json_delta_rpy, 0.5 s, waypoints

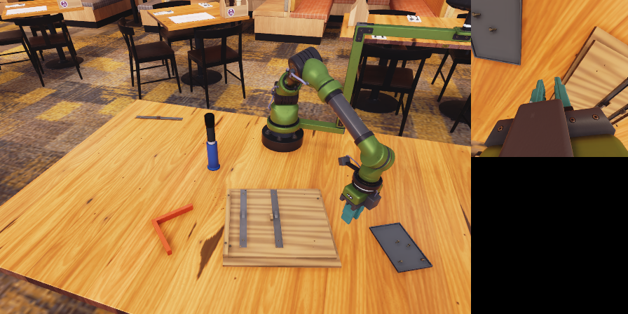R 408 272 65, -5 -8 -100, 77 -63 1, 22. Camera 1059 164 720, -75 -26 -60, -31 95 -2

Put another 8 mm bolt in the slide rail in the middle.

{"arm": {"position": {"x": -2.9, "y": 51.7, "z": -6.5}, "rotation": {"roll": -0.1, "pitch": -4.8, "yaw": -34.7}}}
